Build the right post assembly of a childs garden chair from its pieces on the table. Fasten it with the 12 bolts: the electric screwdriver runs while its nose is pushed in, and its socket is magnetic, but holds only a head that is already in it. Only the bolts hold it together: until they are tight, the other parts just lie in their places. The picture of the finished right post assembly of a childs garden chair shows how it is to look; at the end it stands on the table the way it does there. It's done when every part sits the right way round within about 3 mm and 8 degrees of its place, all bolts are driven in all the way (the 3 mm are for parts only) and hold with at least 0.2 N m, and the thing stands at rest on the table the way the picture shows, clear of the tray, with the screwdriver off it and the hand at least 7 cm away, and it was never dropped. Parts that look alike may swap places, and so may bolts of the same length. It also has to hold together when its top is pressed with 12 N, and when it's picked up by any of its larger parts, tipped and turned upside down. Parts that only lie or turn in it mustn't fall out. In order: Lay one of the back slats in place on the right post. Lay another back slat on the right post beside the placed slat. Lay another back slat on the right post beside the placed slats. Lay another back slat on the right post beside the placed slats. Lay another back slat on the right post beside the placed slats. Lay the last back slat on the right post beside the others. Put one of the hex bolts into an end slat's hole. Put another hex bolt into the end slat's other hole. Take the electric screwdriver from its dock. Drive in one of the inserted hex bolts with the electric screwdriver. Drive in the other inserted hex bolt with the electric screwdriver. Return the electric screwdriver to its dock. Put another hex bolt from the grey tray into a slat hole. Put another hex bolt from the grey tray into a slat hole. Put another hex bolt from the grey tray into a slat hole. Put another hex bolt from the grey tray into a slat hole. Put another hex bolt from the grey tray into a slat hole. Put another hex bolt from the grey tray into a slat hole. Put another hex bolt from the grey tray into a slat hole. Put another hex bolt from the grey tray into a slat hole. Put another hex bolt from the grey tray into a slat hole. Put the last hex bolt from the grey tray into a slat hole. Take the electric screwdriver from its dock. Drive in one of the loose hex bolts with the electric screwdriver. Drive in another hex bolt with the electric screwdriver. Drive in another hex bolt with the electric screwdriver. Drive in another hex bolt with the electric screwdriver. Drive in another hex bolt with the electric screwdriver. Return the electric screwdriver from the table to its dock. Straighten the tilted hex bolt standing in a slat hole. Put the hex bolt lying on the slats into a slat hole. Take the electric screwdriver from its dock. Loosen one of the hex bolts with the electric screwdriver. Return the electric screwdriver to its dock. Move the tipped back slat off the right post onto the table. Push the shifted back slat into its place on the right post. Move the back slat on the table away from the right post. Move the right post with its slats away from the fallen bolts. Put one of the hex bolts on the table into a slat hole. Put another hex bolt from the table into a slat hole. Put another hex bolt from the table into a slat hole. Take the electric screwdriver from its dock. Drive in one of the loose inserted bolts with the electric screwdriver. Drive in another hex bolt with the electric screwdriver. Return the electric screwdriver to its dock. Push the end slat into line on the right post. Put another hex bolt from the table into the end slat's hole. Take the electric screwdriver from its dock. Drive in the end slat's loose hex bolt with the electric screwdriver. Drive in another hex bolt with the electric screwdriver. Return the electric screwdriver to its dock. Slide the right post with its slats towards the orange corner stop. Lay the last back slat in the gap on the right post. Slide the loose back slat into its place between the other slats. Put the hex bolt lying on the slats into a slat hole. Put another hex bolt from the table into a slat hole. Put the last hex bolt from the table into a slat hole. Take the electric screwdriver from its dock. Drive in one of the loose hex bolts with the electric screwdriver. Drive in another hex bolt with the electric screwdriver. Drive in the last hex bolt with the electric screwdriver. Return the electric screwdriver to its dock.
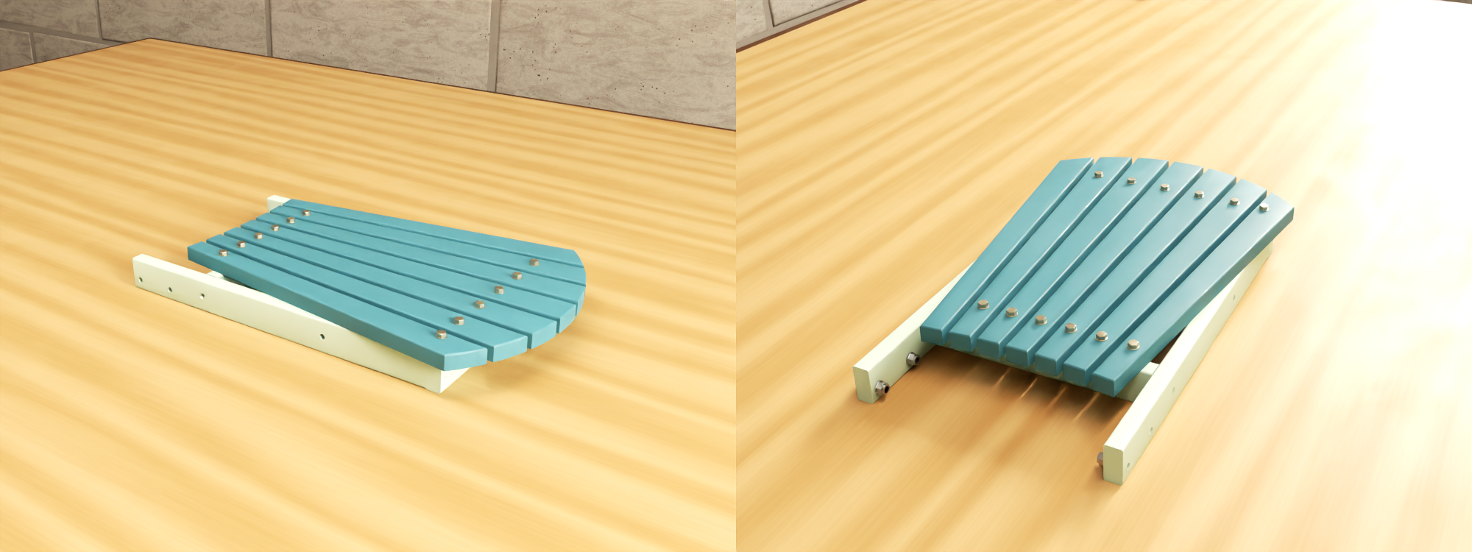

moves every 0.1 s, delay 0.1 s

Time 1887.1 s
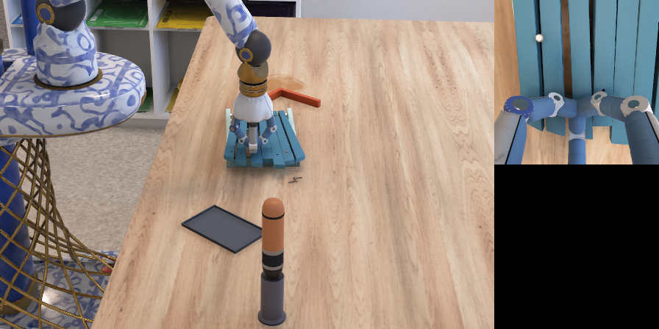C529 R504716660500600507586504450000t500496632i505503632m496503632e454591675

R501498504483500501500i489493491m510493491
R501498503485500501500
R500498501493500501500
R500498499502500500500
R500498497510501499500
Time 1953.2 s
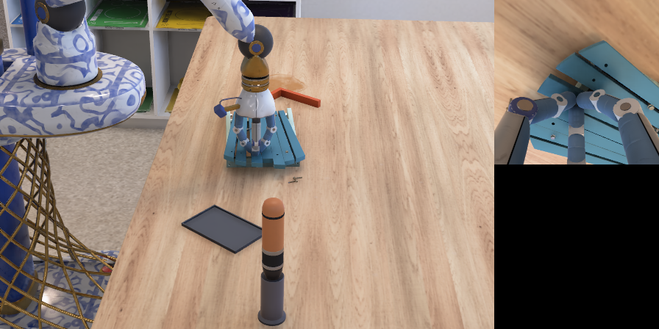C529 R505715658500600499496501600002t500490644i508505644m492504645e449594660

Rt500501501
Rt500496502i499499500m500500501
Rt500499500i498499499m502498499
Ri498499499m501498499
Rt500498501i500501500m499499500
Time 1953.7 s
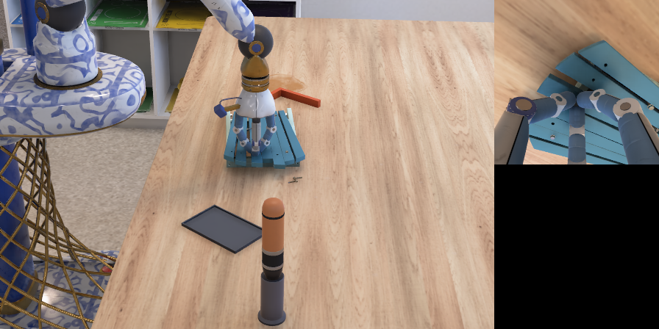C529 R505715658500600499496501600003t500490644i508504644m492505644e449594660

Rt500501500i497499499m502498499
Rt500503499i494497497m505496497
Ri492496496m507495496
Rt500503499
Ri493497497m506496497
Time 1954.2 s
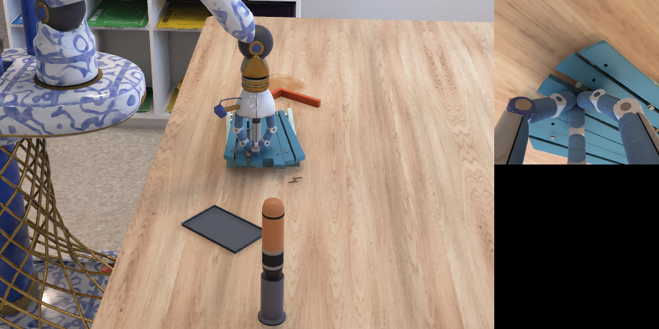C529 R505715658500600499496501600002t500490644i508504644m492504644e449594660

Ri494497497
Rt500502499m505497497
Ri495497498m505497498
Rt500501500i495498498
Rm504498498
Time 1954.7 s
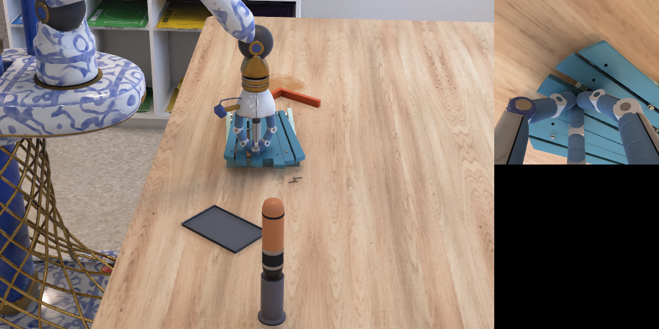C529 R505715658500600499496501600002t500490644i508504644m492504644e449594660

hold
Ri496498498
Rt500500501m503499499
Ri497499499
Rt500499500
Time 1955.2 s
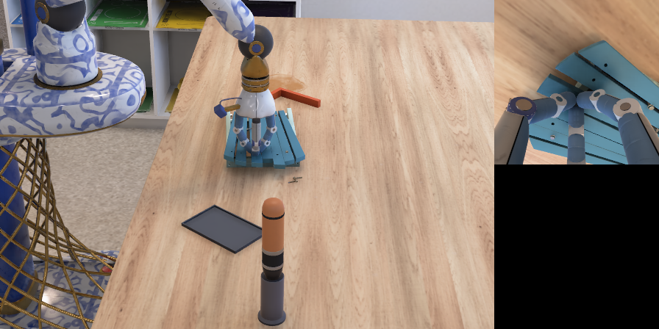C529 R505715658500600499496501600003t500490644i508505644m492504644e449594660

Ri498499499m502499499
Rt500498501i499500500m501500500
Ri499500500
Rt500501500i495498498m504498498
Rm505498498
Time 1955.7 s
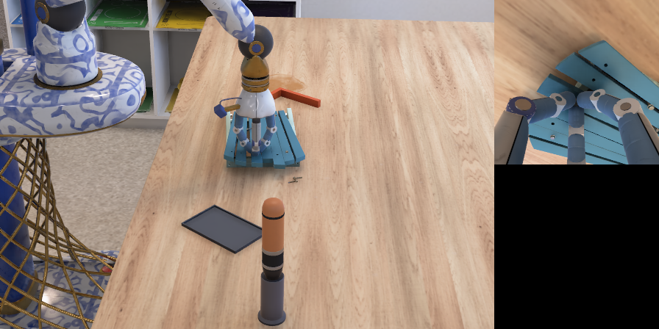C529 R505715658500600499496501600003t500490644i508505645m492505644e449594660

R500503500t500508496i487493492m512493492
Rt500515491i479488484m521489484
Rt500517490i477487482m523487482
Rt500517490i479486483
Ri481485484m519486485
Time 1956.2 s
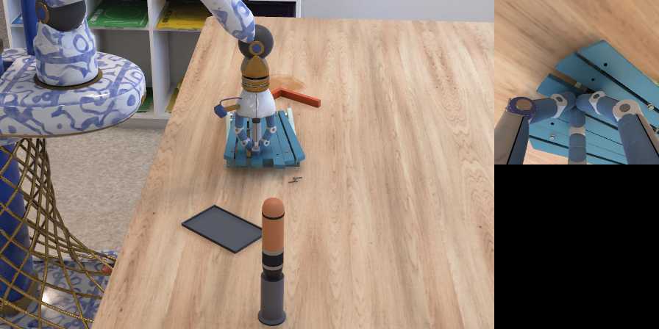C529 R505715658500600500496500600000t500491644i505505643m495505643e449594660

Rt500517489
R500502499
hold
hold
Ri480488484m519486484
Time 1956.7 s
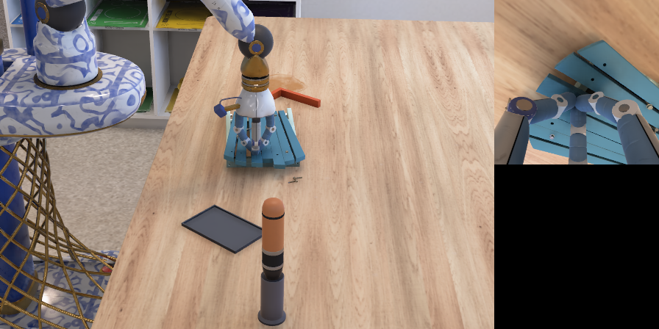C529 R505715658500600500496500600000t500492643i504503642m496505643e449594660

R500504499t500513493i481491486
Rt500511494i483491488m517489487
Rt500512493i482491487m517489486
Rt500511493i483491488m516489487e503501503
Rt500507496i487494492m512492491
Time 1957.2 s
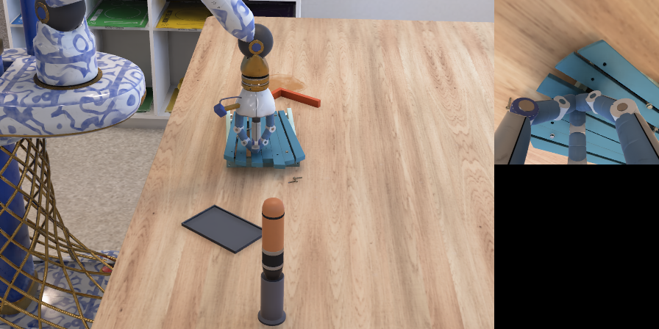C529 R505715658500600500496500600000t500495642i504501641m497503642e449594660

R500504499500501500500t500503498i492497496m507495495
R500503499500508500500t500499501i497500500m502497499
R500502499500515500500t500497502i500502502m498500501
R500501499500518500500t500497502
R500501500500519500500i500501500
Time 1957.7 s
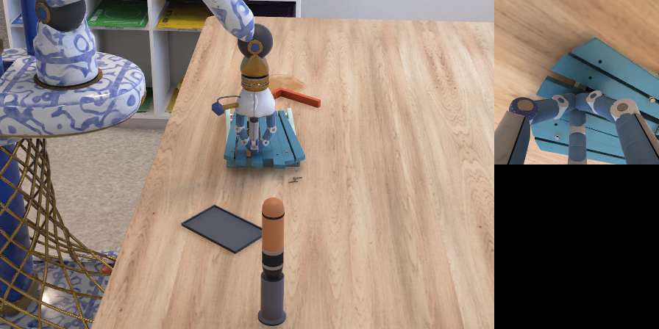C529 R505715658500600500510500600000t500492643i505502643m496504643e449593662

R500501500500519500500i500499499
R501501500500520500500t500501500i499499499m501498500
R500501499500520500500
R500500500500519500500i497499499m502498499
R500501500500519501500t500503499i496499499m503497499
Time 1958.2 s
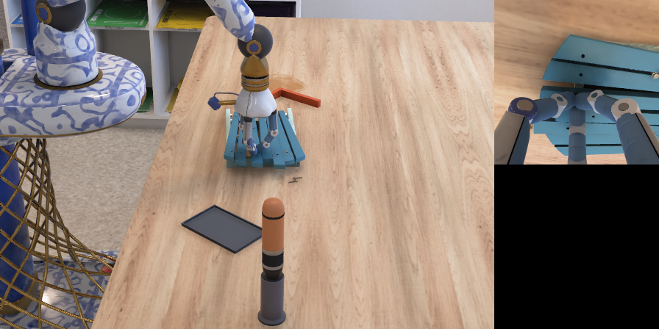C529 R505715658500600500546500589000t500491645i506502643m495504644e451592665

R500501500500519501500m503497498
R500501500500519500500t500501499i498500499m501498499
R500501500500519500500t500501499i497499499
R500501500500519500500t500502499i496499498m502497499
R500501500500519500500t500503499i495498498m503497499
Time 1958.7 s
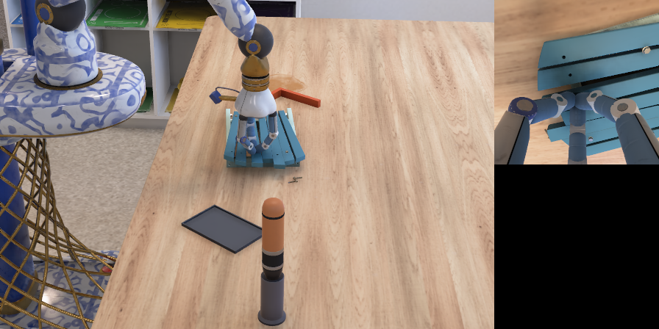C529 R505715658499600500571501570000t500491644i505502644m496504643e452592668

R500500500500519500500t500502500i497499499m501497500
R500501500500520500500t500503499i496499499m502497499
R500501500500519500500t500504499i495498498m504496498
R500501500500519500500t500502499i497500499m502497499
R500501500500519500500t500503499i496499498m503496498
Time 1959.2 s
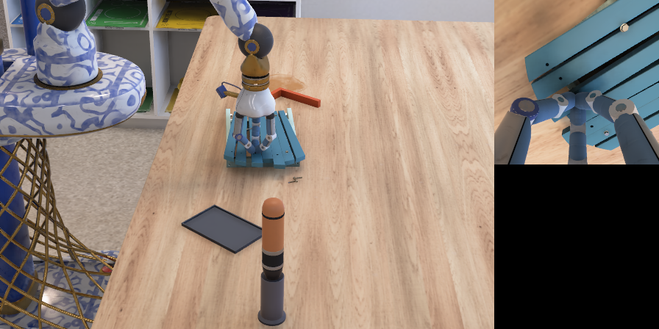C529 R505715658500600500592500538000t500492645i505501644m496504644e453591672

R500501500500519500500t500504498i495499497m504495497
R500501500500519500500t500505498i493498497m505494496
R500501500500519500500t500506497i493497496m506493495
R500501500500519500500i492497496m507492495
R500501500500518500500t500507497i491497495m509491494
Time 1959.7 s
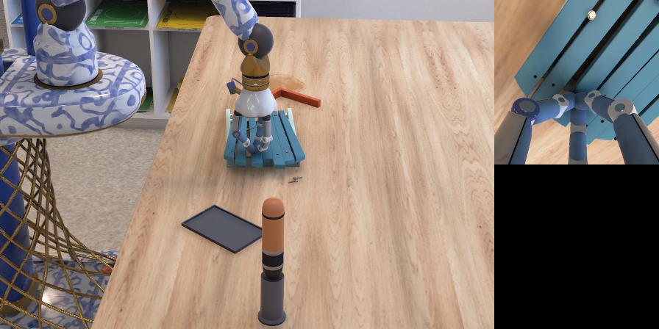C529 R505715658500600500600500504000t500492645i504500643m496505644e454591675

R500501500500512500500t500508496i490497494m510491493
Rt500509496i489496494m511490492
Rt500510495i488495493m512489491
Rt500511494i488495492m513490490
Rt500512493i487494491m514489489
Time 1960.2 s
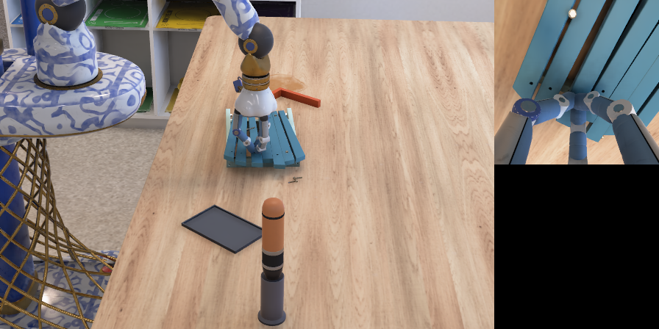C529 R506715658500600500600500493000t500492645i503500643m496505645e455591676

R499501499t500513492i485494490m515489488
Ri485493489m516488487
Rt500514492i484492489m517488487
Ri483492488m518487486
Rt500515491i482491487m519486485
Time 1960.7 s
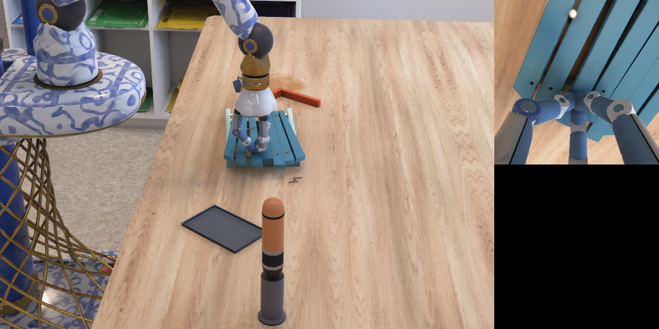C529 R505715658500600500600500493000t500493645i503500643m496505645e455591676

Rt500516490i481491486m520486483
Rt500517490i480491485
Rt500517489i480490484m521485481
Rt500518488i479490483m522484480
Rt500519488i478489482m523484479
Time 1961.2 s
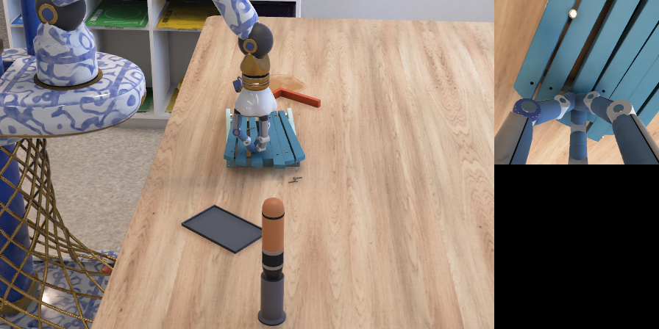C529 R505715658500600500600500493000t500493645i503500643m496505645e455591676

hold
hold
hold
hold
hold
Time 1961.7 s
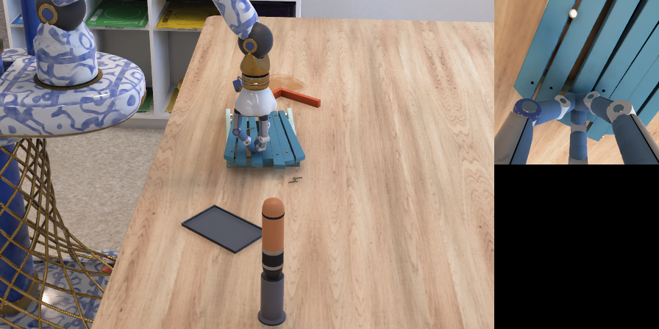C529 R505715658500600500600500493000t500494645i503500643m496505645e455591676

hold
hold
hold
hold
hold
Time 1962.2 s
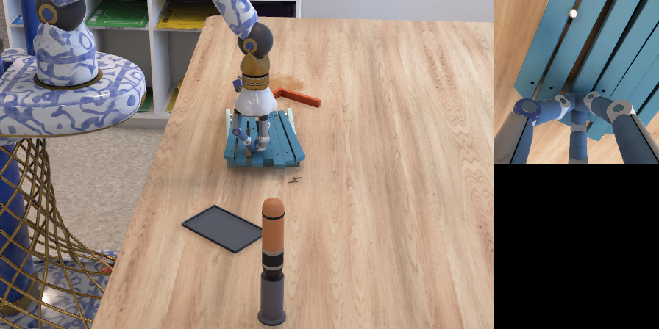C529 R505715658500600500600500493000t500494645i503500643m496505645e455591676

hold
hold
hold
hold
hold
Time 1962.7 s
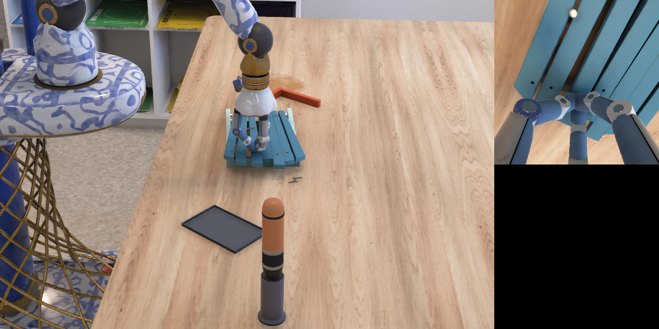C529 R505715658500600500600500493000t500494645i503500643m496505645e455591676

hold
Rm523484479
R500503500
hold
Rt500518488m522484480
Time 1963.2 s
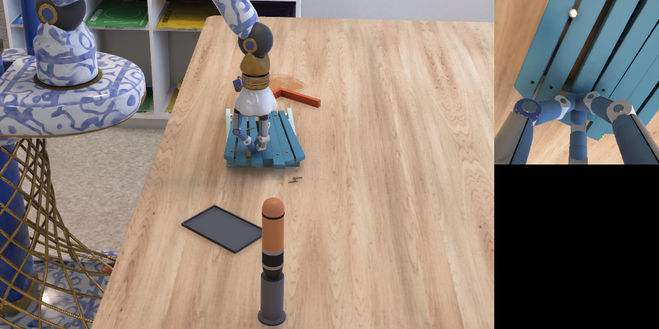C529 R505714658500600500600500493000t500494645i503500643m496505645e455591676

Rt500517489i479489483m522485481
Ri479490484
Rt500516490i481490485m520486483
Rt500515491i482491486m519486484
Rt500514491i482491487m519487485
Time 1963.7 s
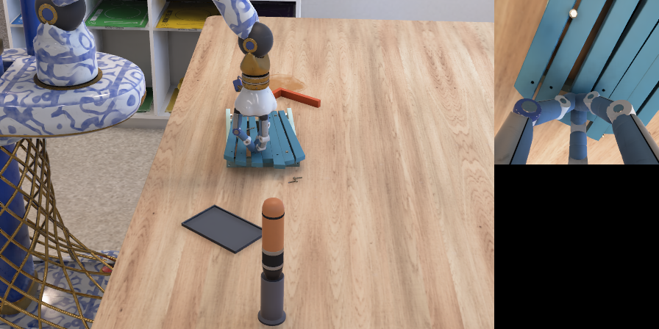C529 R505714658500600500600500493000t500494645i503500643m496505645e455591676

hold
hold
Rt500513493i484492489m517488487
Rt500510494i489495492m512490490
Rt500503499i497500499m504495497
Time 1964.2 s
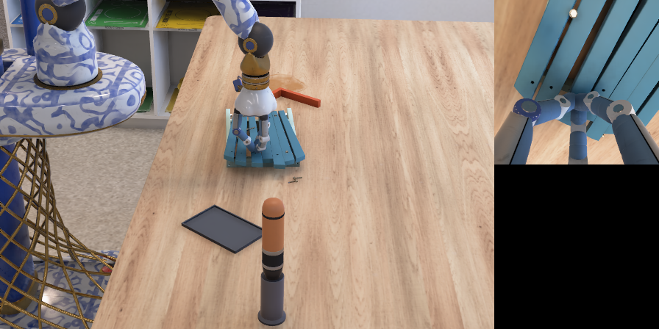C529 R505714658500600500600500493000t500493645i503500643m496505645e455591676

R500502500t500496501i505504502m496501501
Rt500491501i510507503m490503501
R499501500t500492501i507506503m493501502
R499497500t500499501i503502502m497500501
R500492500t500499501i502502501m498501501
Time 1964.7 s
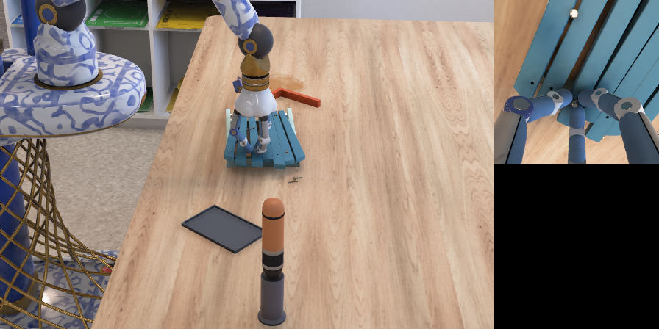C529 R505715658500600500600500494011t500485646i511506646m489507646e455591676

R501489500t500494500i507504500m493504500
R500487500
R500490500
Ri503502500
R500499500
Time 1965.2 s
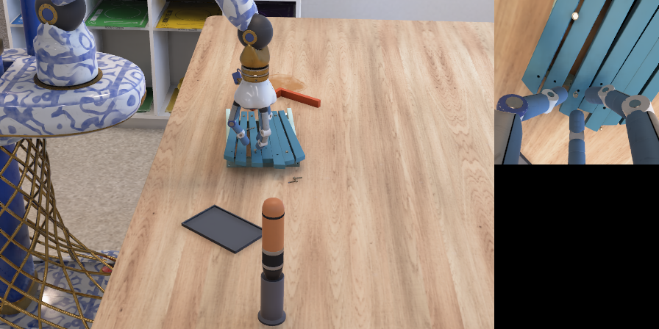C529 R505710658500600500600500494024t500479647i517510646m483510647e452588677

hold
hold
hold
hold
hold
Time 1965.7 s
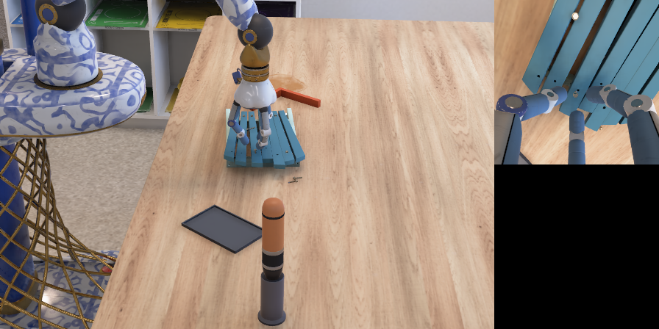C529 R505710658500600500600500494026t500479647i518510646m482511647e452588677

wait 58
Rt500502500i499499500m501499500
R500501499500497501500t500505500i496498500m504497500
R500502498500493501500t500505500
R500502498500491500500t500505500i496498500m504497500
R499502499500490500500t500505500i496498500m505498500
R499503500500493500500t500505500i496498500m505498500
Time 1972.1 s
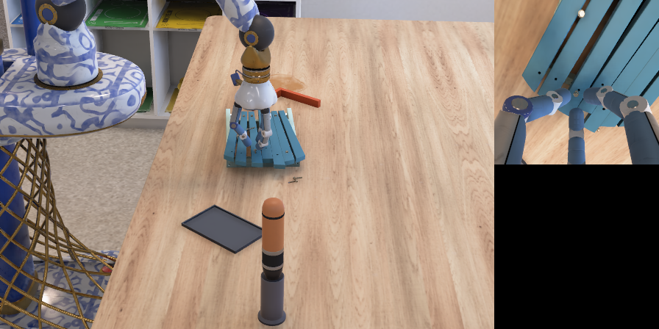C529 R505710657499600500600501504015t500485647i514508647m486508647e452589676

R500503500t500505500i496497500m505498500
R500503500t500505500i496497500m505497500
R500502500t500505500i496497500m505497500
R500502500t500505500i495498500m505497500
Ri495498500
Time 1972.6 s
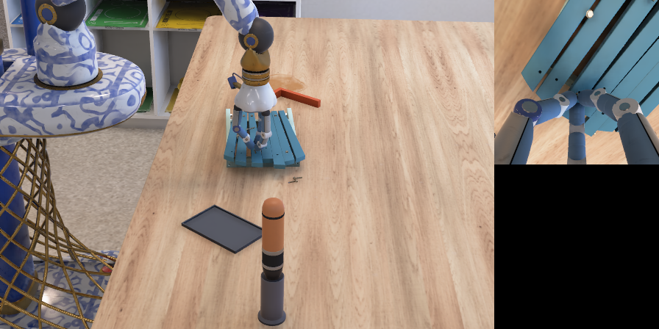C529 R505712657499600500600501508002t500492647i509505647m492505647e453589675

Rt500503499i497499499m504497498
Rt500510495i488493493m513492492
Rt500518489i479488484m522486483
Rt500525483i471483475m530482473
Rm530482474
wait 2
R500501500
hold
R500501500
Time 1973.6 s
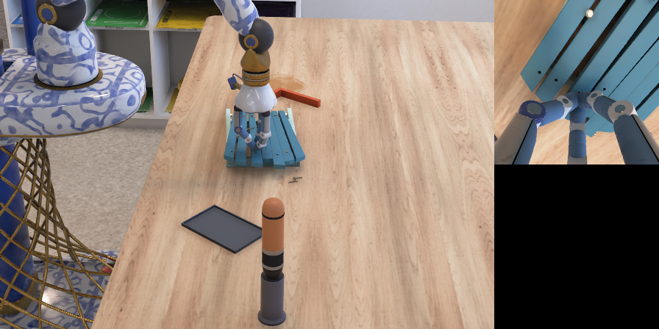C529 R505712657499600500600501508000t500495646i506504646m495504647e453590675

hold
R499501500
R500501500
R500501500
R500502500
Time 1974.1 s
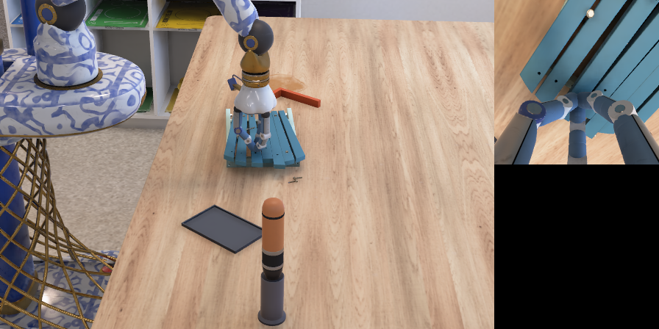C529 R505713657499600500600501508000t500495646i506504646m495504647e453590675

hold
R500500500t500523485i473484477m528482476
Rt500519488i477487482m524485481
Rt500516491i480488486m521487485
Rt500517490i480488485m521486484
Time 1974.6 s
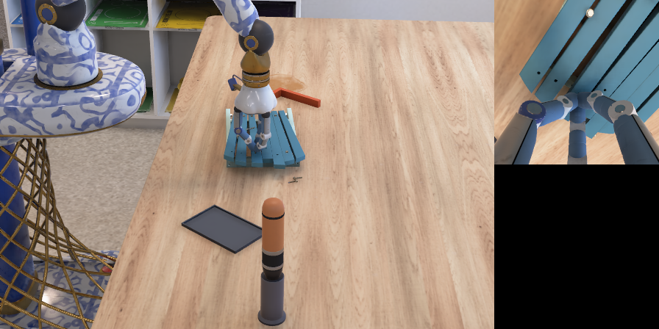C529 R505713657499600500600501508000t500495646i506504646m495504647e453590675

Rt500513493i485491490m516489489
Rt500509496i490494494m511492493
Rt500507497i493495496m509494495
hold
R500501500
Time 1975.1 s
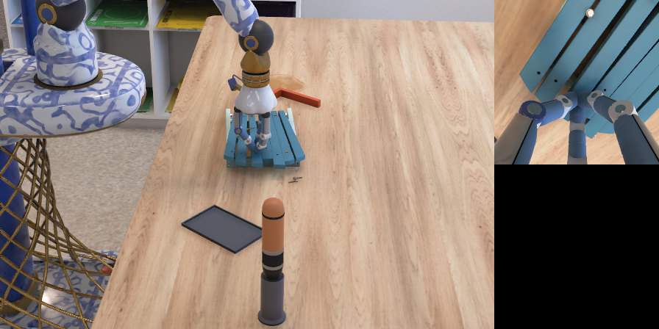C529 R505713657499600500600501508000t500494647i507504647m495504648e453590675

R500504500i492495495
R500506500
R500506500
R499506500
R500506500
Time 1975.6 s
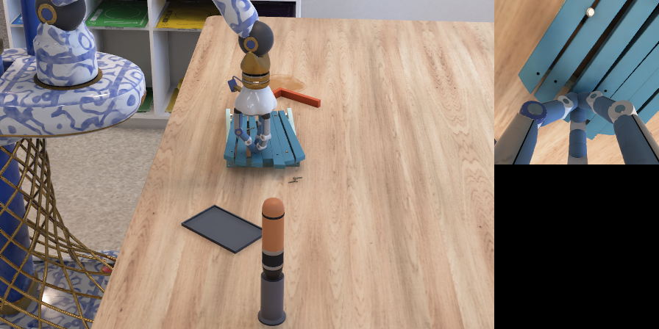C529 R505714657499600500600501508000t500496647i505503646m497504647e454590675

R500506501m505494496
R501501500
Rm506495496
hold
hold
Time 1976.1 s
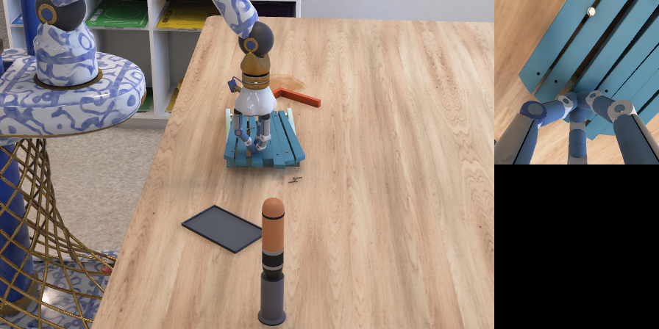C529 R505714657499600500600501508000t500495647i505502646m497503646e454590675

hold
hold
hold
R500503500
R500505501
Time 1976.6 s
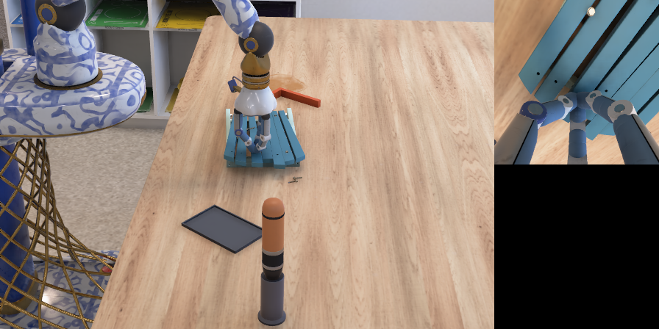C529 R505714657499600500600501508000t500495647i505502646m497503646e454590675

R501506502
R501507502
R501507502
R501508502
hold
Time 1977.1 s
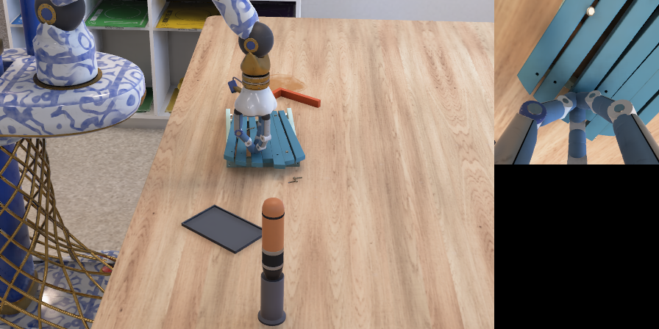C529 R505714657499600500600501508000t500495647i505501645m497503646e454591675

hold
hold
hold
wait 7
R501508503
R502508504
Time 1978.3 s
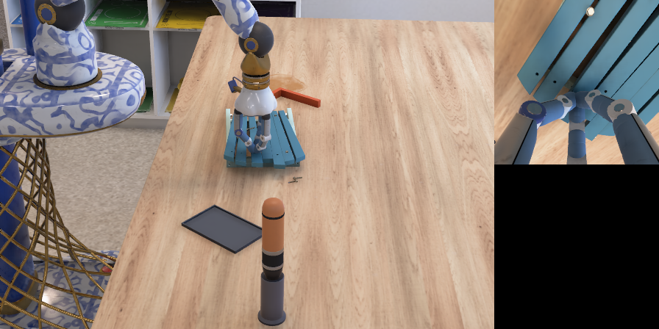C529 R505714657499600500600501508000t500494647i506501645m496502646e454591675

R502509504
hold
hold
R502508504
hold
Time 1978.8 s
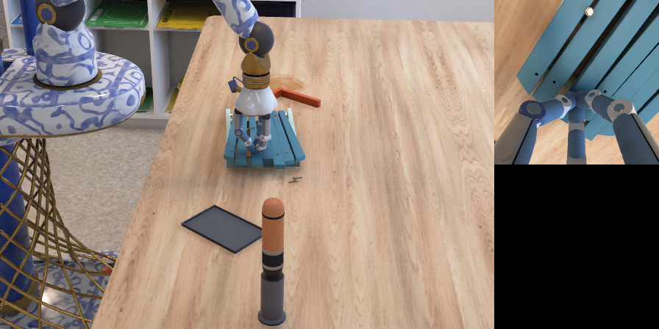C529 R505714657499600499600501508000t500494647i506501645m496502646e454591675

hold
hold
Rm507494496
Rt500506497i491497496
R500500500t500507496i490496495m508492495
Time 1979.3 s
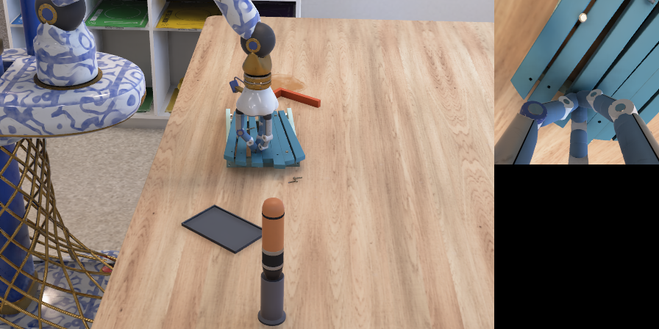C529 R506715659499600500600501508000t500496647i508502646m498505646e455591676

Rt500508496i488495494m509491494
R500501499t500509495i487495493m510491493
Ri486494492m510490492
Rt500510494m511489491
Rt500511494i485493491m512489490
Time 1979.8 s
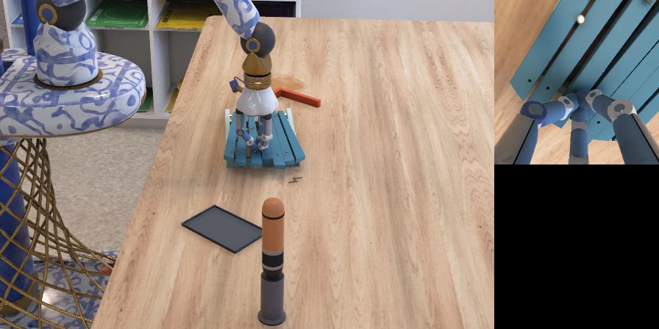C529 R506715659499600500600501508000t500497646i507502646m499505646e455591676

Rt500512493i484493489m513488489
Ri483492489m514488489
Rt500513492i482492488m515487488
Rt500514492i481491488m516487487
Rt500515491i480491486m517486486
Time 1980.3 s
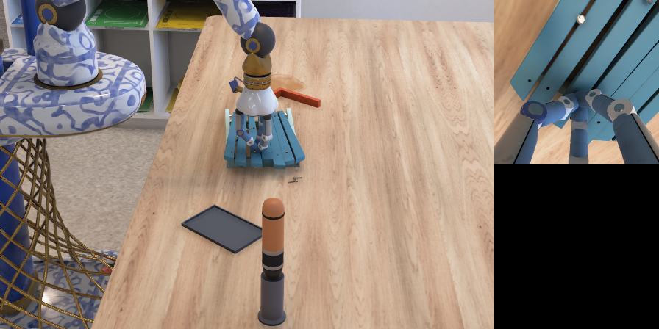C529 R506715659499600500600501508000t500497646i507501646m499505646e455591676

Rt500515490i479491485m517486485
Rt500516490i478490484m518485484
Rt500517489i477490483m519485483
Rt500517489i476489483m520484483
Rt500518488i475489481m520483481
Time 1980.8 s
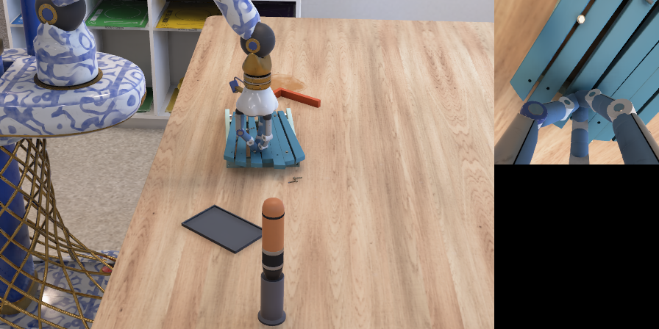C529 R506715659499600500600501508000t500497646i507501646m500505645e455591676

Ri474489481m521483481
Rt500519487i473488480m521482480
Rt500520487i472488479m521482479
Rt500521486i472488478m521481478
Ri471489477
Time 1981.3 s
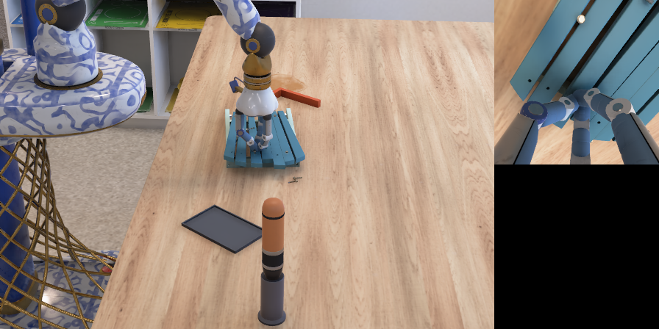C529 R506715659499600500600501508000t500498645i507499646m504506644e455591676

Rt500520486i471489477
hold
hold
hold
hold
